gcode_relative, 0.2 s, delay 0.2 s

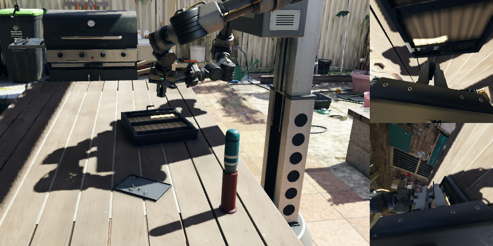R 395 -173 169, 98 17 -12, 1 -61 -79, 15. L 462 -79 131, 0 -46 -89, 97 -22 11, 13. Base. Camera 688 1414 543, -21 -92 -34, -98 21 2

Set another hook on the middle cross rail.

T2 G91 G1 X10.1 Y22.6 Z-8.3 A7.4 B-3.7 C-16.3 S0.4
